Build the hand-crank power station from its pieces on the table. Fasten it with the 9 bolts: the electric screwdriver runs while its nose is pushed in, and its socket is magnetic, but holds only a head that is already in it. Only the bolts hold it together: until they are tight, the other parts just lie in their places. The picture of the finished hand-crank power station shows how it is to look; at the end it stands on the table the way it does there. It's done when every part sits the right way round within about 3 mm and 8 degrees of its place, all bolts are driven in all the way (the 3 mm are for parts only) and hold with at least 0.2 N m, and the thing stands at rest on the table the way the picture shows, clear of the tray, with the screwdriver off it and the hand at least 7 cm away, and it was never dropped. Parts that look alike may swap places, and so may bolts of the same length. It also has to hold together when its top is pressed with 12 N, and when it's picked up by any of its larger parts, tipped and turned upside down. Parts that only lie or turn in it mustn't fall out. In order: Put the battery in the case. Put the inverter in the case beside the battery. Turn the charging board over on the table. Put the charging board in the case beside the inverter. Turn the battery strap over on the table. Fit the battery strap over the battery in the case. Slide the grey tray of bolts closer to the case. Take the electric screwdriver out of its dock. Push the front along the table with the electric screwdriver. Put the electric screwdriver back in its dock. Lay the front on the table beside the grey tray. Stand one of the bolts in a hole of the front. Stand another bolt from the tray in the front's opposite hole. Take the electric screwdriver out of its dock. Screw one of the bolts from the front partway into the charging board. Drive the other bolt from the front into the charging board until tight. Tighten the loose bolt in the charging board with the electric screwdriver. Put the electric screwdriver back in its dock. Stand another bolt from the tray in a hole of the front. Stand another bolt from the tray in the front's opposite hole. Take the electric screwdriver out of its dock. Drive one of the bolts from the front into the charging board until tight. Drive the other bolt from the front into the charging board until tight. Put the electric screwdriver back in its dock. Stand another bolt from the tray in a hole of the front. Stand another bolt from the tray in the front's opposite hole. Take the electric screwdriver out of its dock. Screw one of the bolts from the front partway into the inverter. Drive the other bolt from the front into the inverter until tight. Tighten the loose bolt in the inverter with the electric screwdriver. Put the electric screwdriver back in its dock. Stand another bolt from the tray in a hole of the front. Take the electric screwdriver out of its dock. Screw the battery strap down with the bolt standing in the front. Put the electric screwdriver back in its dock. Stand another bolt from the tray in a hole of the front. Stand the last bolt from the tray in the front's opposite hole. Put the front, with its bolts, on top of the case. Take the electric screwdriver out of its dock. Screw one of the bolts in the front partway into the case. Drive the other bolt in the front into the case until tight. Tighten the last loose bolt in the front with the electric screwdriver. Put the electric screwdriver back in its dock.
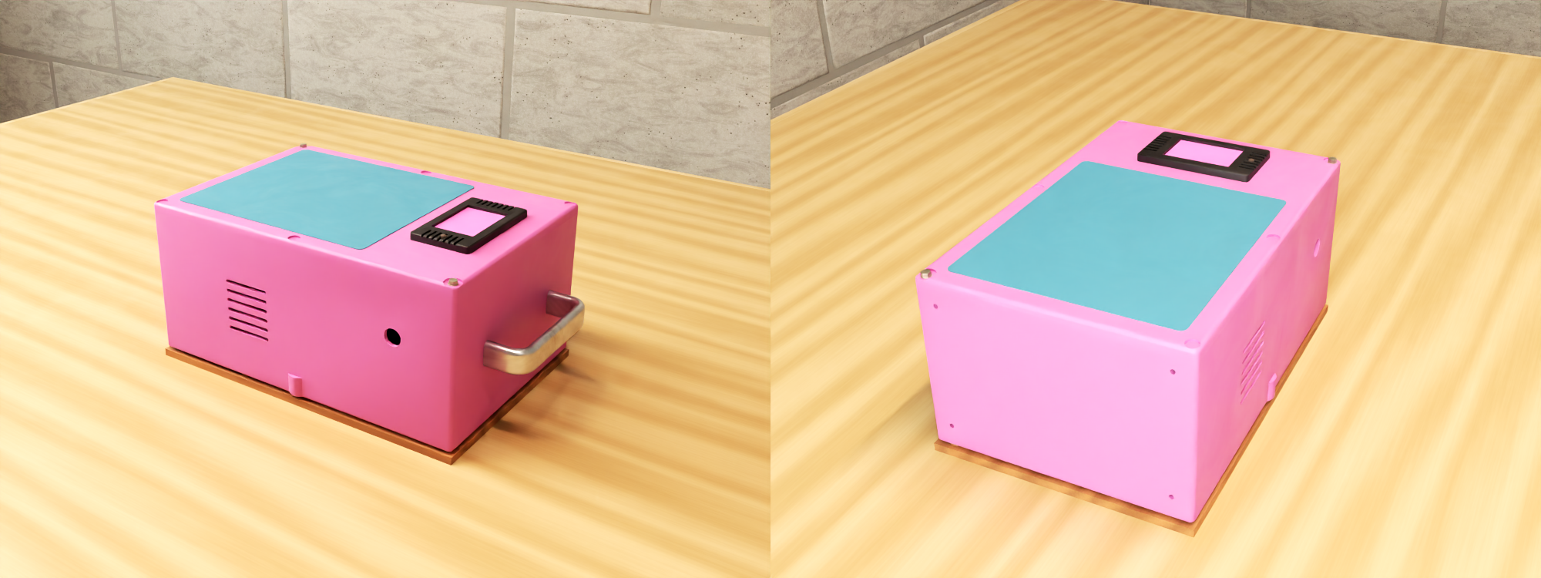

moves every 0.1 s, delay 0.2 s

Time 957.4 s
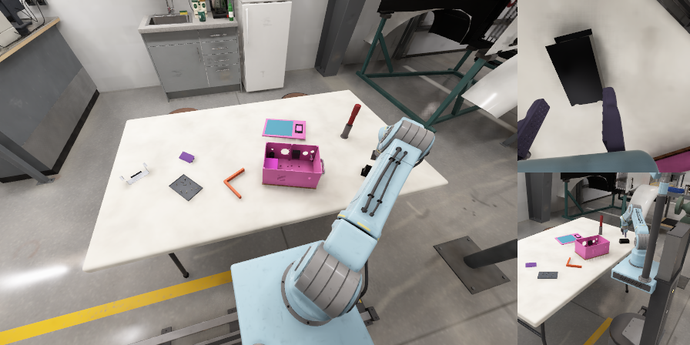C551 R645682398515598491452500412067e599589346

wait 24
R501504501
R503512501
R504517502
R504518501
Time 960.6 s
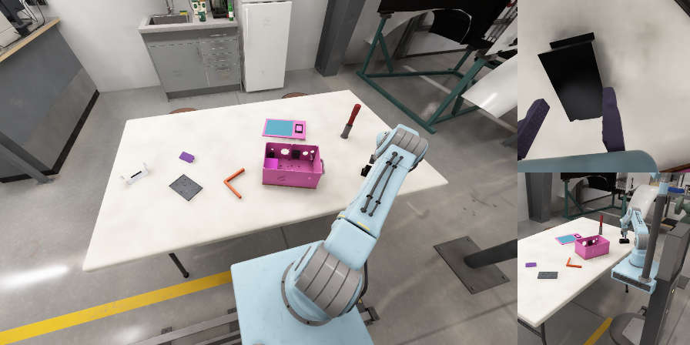C551 R647691399515598491452500412067e600597347

R501510499
R501510499
R501507500
hold
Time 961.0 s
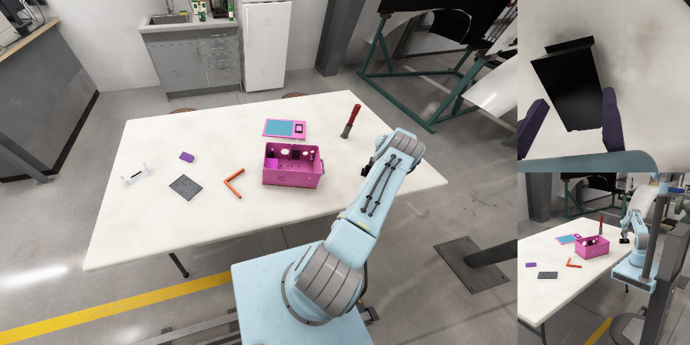C551 R648695399515598491452500412067e601600347

hold
hold
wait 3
R500500500499500500460
R500500500499500500460
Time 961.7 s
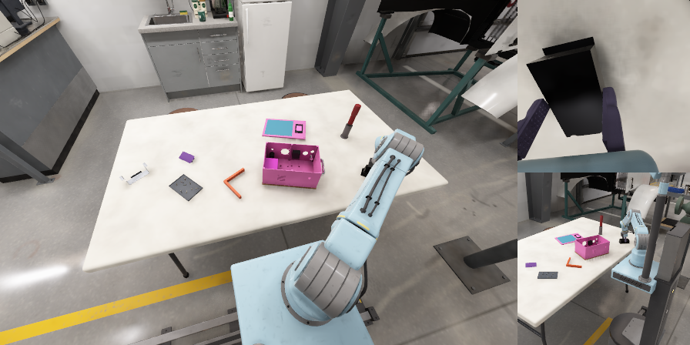C551 R648696399515598491452500412067e601601347

R500500500500500500460
R500500500500500500490
R500500500500500500490
R500500500500500500490
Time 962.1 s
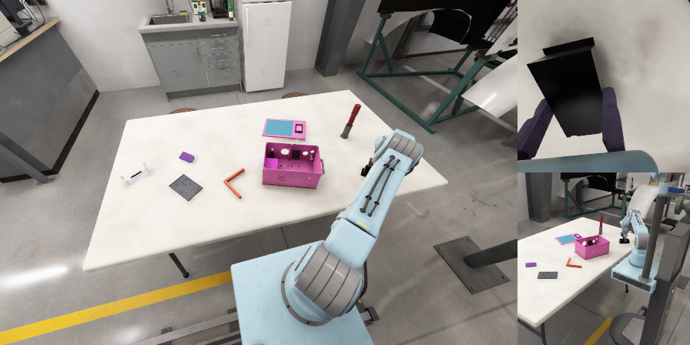C551 R648696399515598490452499412058e601601347

hold
hold
hold
hold
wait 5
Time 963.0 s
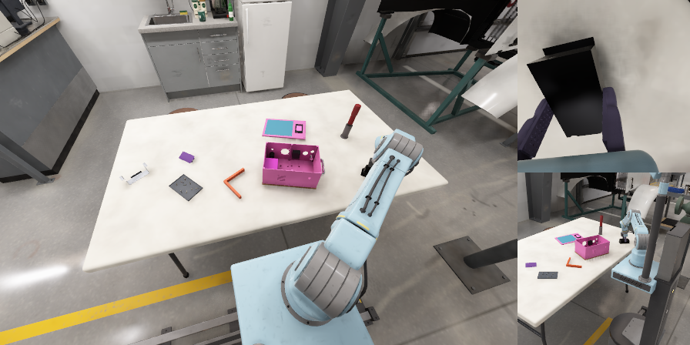C551 R648696399515598491452499412057e601601347

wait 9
R500500500500500500500
hold
R500498500
R500488500
R500476500
R500466501
R500459501
